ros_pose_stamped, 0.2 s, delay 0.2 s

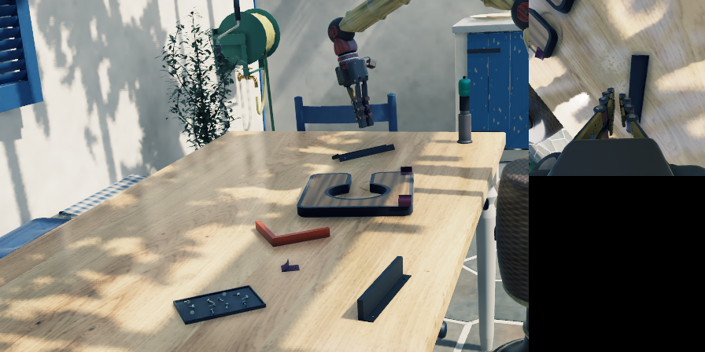R 599 -168 111, -24 17 -96, 78 -54 -30, 9. Base. Camera 6 2071 591, 37 -89 -26, -93 -36 -8
pose: {position: {x: 0.5986, y: -0.1675, z: 0.1110}, orientation: {x: -0.876, y: -0.459, z: 0.071, w: 0.132}}
gripper: {position: 0.0092}
base: {forward: 0.0000, left: 0.0000, turn_left: 0.000}

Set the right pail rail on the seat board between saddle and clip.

pose: {position: {x: 0.6122, y: -0.2020, z: 0.0755}, orientation: {x: -0.892, y: -0.423, z: 0.068, w: 0.144}}
gripper: {position: 0.0096}
